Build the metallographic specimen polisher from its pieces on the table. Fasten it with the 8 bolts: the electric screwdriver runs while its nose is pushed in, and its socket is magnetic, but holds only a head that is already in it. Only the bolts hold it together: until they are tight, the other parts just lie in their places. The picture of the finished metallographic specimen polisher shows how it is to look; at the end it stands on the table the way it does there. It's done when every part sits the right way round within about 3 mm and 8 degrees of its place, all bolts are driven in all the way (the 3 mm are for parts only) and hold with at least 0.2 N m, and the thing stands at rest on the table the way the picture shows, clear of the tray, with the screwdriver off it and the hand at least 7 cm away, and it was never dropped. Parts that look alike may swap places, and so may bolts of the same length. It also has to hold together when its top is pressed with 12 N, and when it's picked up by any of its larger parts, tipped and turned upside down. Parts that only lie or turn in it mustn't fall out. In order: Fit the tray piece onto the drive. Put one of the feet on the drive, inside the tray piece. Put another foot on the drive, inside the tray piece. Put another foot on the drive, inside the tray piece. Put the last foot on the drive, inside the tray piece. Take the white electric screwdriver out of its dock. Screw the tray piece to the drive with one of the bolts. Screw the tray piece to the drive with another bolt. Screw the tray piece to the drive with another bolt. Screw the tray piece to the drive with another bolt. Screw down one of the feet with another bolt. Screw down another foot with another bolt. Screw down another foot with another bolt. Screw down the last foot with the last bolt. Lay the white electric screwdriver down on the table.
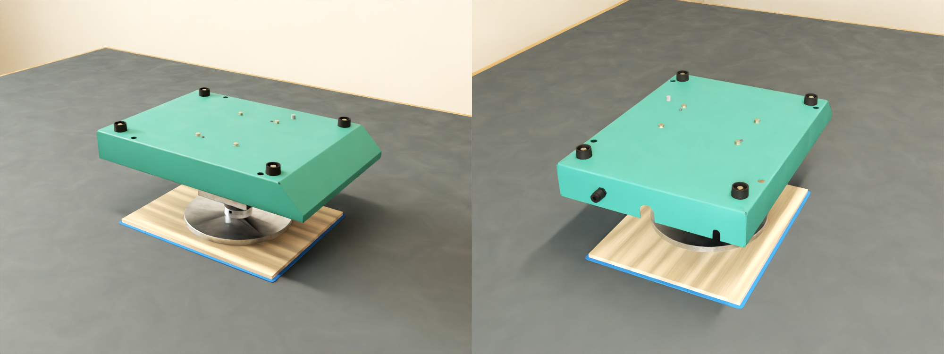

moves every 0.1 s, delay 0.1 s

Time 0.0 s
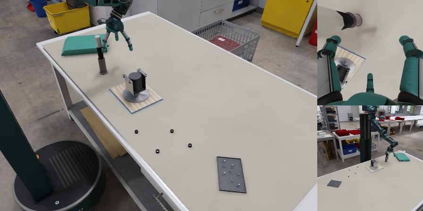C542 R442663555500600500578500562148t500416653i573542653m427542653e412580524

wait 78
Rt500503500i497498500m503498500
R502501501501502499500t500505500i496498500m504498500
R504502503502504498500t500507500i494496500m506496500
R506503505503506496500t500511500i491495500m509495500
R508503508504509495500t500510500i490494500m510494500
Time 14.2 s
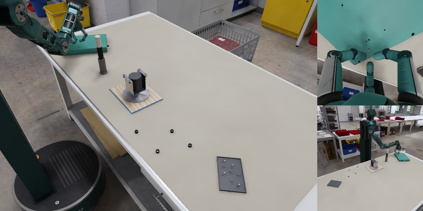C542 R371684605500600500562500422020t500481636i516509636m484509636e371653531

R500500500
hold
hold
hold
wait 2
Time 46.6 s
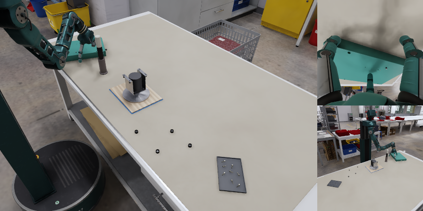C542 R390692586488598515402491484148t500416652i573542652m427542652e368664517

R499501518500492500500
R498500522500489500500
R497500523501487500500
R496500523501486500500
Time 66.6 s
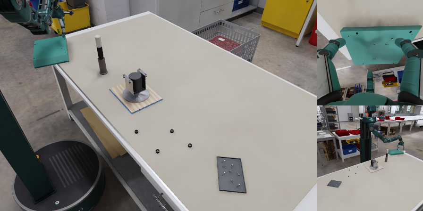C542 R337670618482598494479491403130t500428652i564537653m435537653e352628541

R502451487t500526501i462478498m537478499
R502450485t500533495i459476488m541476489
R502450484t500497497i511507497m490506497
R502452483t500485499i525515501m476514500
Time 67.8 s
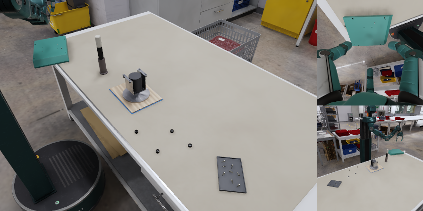C542 R339627605482598495479491403100t500442652i550529653m450529653e351619548

hold
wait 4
R501500500500501500500 B500500497
R504500500 B500500491
R510500500500502500500 B500500481
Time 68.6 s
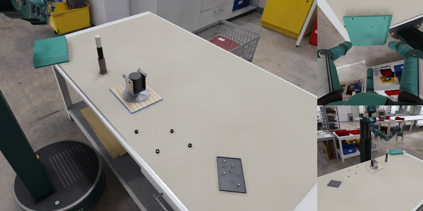C542 R339627605482598494478490403100t500442652i550529653m450529653e351619548

R517500500500503500500 B500500471
R521500499500504500500 B500500462
R521500498500504500500 B500500454
R519500497500504500500 B500500447
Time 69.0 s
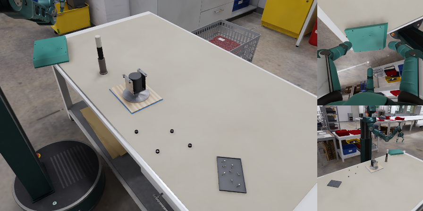C542 R357627604481598497467490406100t500442652i550529653m450529653e362619547

R517499497500504500500 B500500441
R515499496500503500500 B500500434
R514500496500503500500 B500500429
R513500495500503500500 B500500425
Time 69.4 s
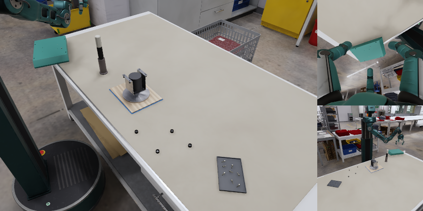C542 R389627598481598501446490416100t500442652i550529653m450529653e380620541

R510500495500502500500 B500500422
R508500495500501500500 B500500419
R505500496500501500500 B500500419
R503499498 B500500419
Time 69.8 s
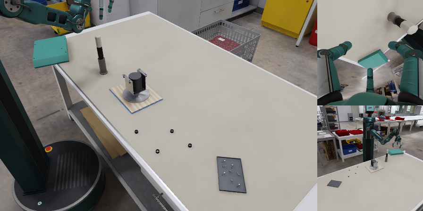C542 R424627581482598506426490434100t500442652i550529653m450529653e400620529

B500500420
R499500500 B500500423
R497500502 B500500425
R496500504500499500500 B500500430
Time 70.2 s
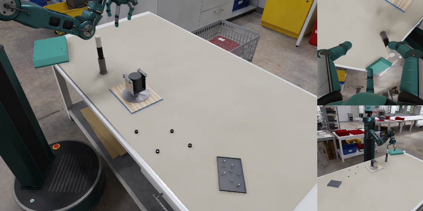C542 R450627557484598510412490454100t500442652i550529653m450529653e415620513

R495499507500498500500 B500500436
R493500509500498500500 B500500443
R492500512500497500500 B500500449
R492500513500497500500 B500500457
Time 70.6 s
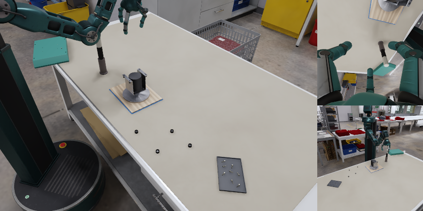C542 R465627538486598513405490471100t500442652i550529653m450529653e422620500

R492500514500497500500 B500500466
R491500516500496500500 B500500475
R490500517500496499500 B500500484
R490500518500496499500
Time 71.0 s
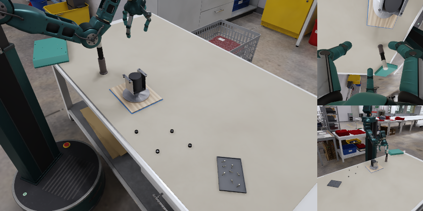C542 R469627530486598514403490476100t500442652i550529653m450529653e424619495

R490500517500496500500 B497500499
R492499514500497500500 B490500501
R494499509500498500500 B483500501
R495499505 B475500500
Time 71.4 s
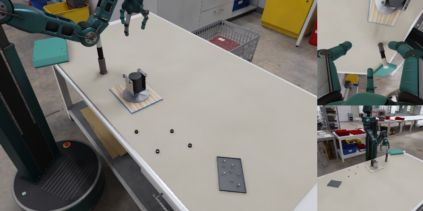C542 R465627536486598513405490472100t500442652i550529653m450529653e420619499

B468500500
B461500500
B456500500
B450500500
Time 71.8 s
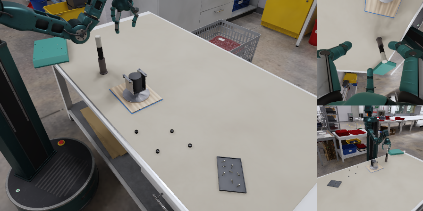C542 R452627543486598513405490471100t500442652i550529653m450529653e408619504

B445500500
B440500500
B436500501
B433500501
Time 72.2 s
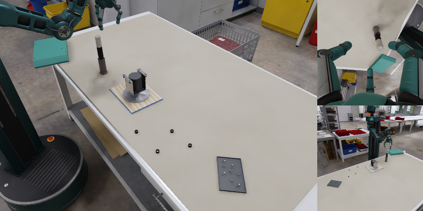C542 R430627551486598513405490471100t500442652i550529653m450529653e386619513

B431500500
B429500500
B429500500
B429500500
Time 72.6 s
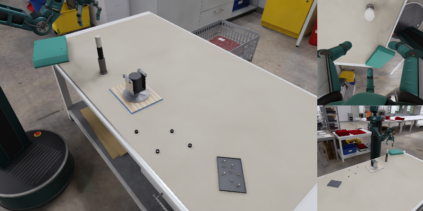C542 R401627563486598513405490471100t500442652i550529653m450529653e358619525

B429500500
B431500500
B433500500
B437500500
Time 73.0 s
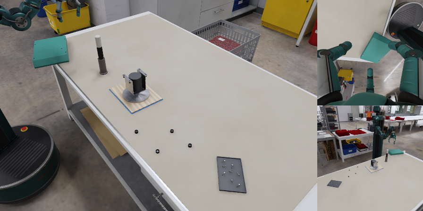C542 R373627575486598513405491471100t500442652i550529653m450529653e329619536

B441500500
B445500500
B450500500
B456500500
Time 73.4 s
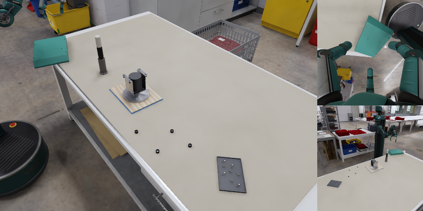C542 R348627584486598513405491471100t500442652i550529653m450529653e305619546

B462500500
B469500500
B477500500
B484500500
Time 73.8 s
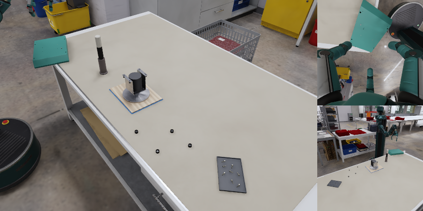C542 R332627591486598513405491471100t500442652i550529653m450529653e289619552

B491500500
hold
hold
hold
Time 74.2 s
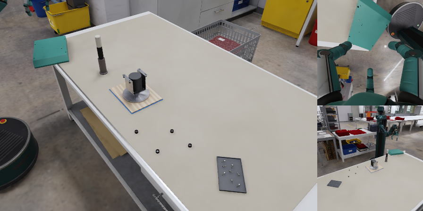C542 R328627593486598513405491471100t500442652i550529653m450529653e285619554

hold
hold
hold
hold
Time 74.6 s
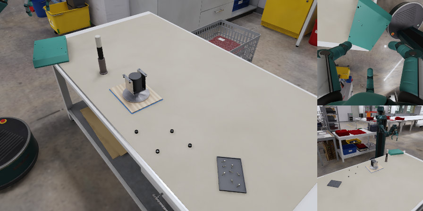C542 R329627592486598513405490471100t500442652i550529653m450529653e285619554

hold
hold
hold
hold
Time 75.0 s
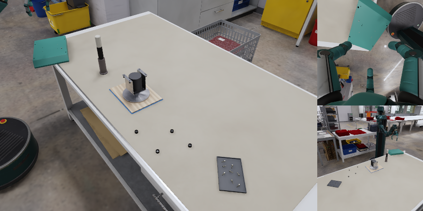C542 R329627592486598513405490471100t500442652i550529653m450529653e285619554

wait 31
R499501501501501500500
R498503502502502500500
R496506505503504500500
R494508508505507500500
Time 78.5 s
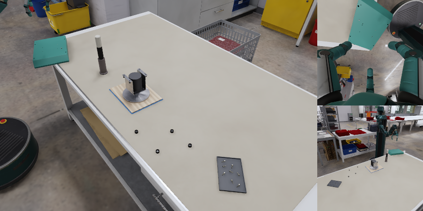C542 R328628593486598515404491473100t500442652i550529653m450529653e284620554

R492511511507510500500
R489515514509513501500
R487517516511514501500
R486518517511515500500
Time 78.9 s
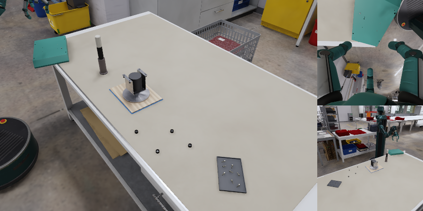C542 R324634599489595529401492488100t500442652i550529653m450529653e280626553

R485518517511515501500
R486518515512515501500
R486518514512515500500
R486519514512514501500
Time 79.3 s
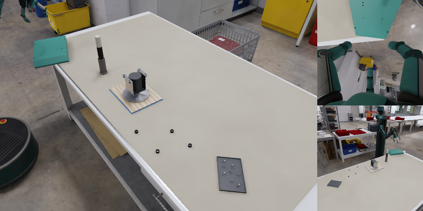C542 R318641606497588547401492510100t500442652i550529653m450529653e270636551

R485519514512514501500
R484518513512514501500
R484516512513514501500
R484516510513514501500
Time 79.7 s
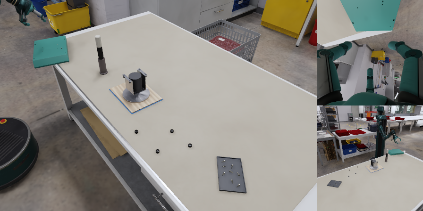C542 R312649613508579561405487529100t500442652i550529653m450529653e259645547

R485517509513514501500
R485516509513514501500
R485516508514513501500
R484515507514513501500
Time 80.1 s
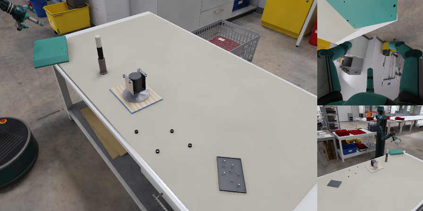C542 R306656617521565573413478545100t500442652i550529653m450529653e248651540

R484515506514513501500
R484514505514513501500
R484515503515512502500
R484514501515512502500
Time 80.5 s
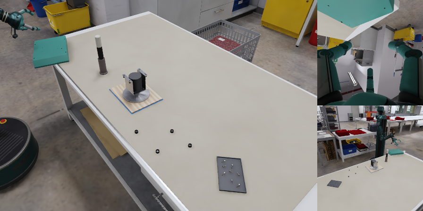C542 R299662620535549580423466555100t500442652i550529653m450529653e238656532

R484514499515512501500
R485513498515511501500
R485512498516510501500
R485512497516510501500
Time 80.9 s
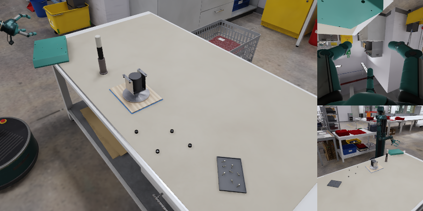C542 R292667620548532582434452558100t500442652i550529653m450529653e231658524

R485512495516510502500
R486512493516510502500
R487512492516509501500
R488511492516509501500
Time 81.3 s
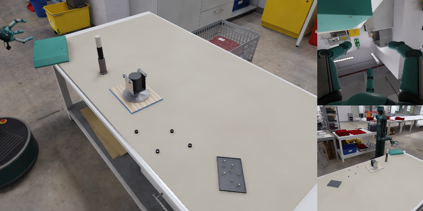C542 R286672617560513579443437554100t500442652i550529653m450529653e228659518

R489512491516508502500
R490512491517508502500
R491513489517508501500
R493514488516508501500
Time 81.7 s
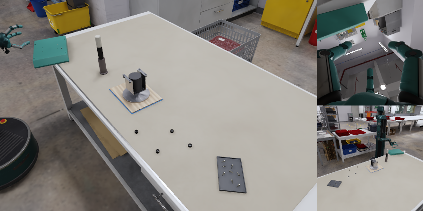C542 R282677613570496572451424543100t500442652i550529653m450529653e227659514

R495515487517508502500
R498515486517508502500
R501516485517507502500
R503517484518507502500
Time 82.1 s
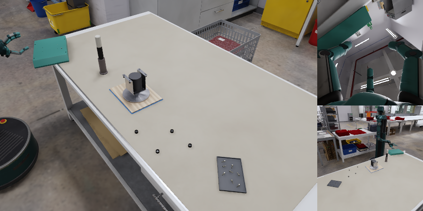C542 R280683607578481560457414528100t500442652i550529653m450529653e226659514

R506517482518507502500
R510517482518506502500
R513517483518506503500
R513516483517506503500
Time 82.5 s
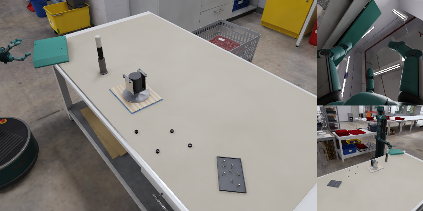C542 R284690599583468545461408507100t500442652i550529653m450529653e226659516

R512513485515505503500
R512510487513504503500
R509508490510503502500
R506506493506502501500
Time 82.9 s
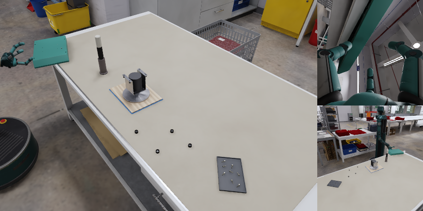C542 R289695592587463532465407490100t500442652i550529653m450529653e227659521

R503503497503501501500
hold
hold
hold
hold
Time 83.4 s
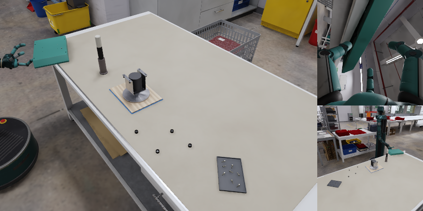C542 R290696591588463529465407487100t500442652i550529653m450529653e227659522

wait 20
R501500500
R506500502
R511500505
R515500506500501500500
R516500506t500501500
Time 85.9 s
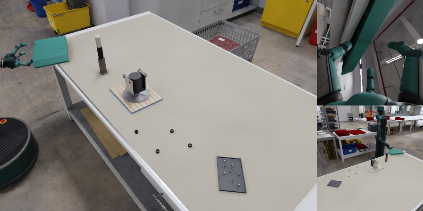C542 R293696592588463529465407487100t500442652i550529653m450529653e228659523

R515499505500500500500i499500500
R514499504t500503500i498499500m502499500
R513499503t500505500i496498500m504498500
R511498503t500506500i494497500m506497500
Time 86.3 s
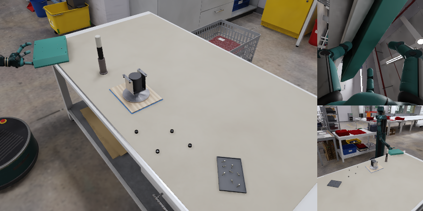C542 R299696594588463529465407487098t500443652i550529653m450529653e230658527

R508498503t500509500i491495500
R507499502i491495499m510495499
R507499502t500517497i478487495m524486495
R507499502t500524494i470483490m532482490
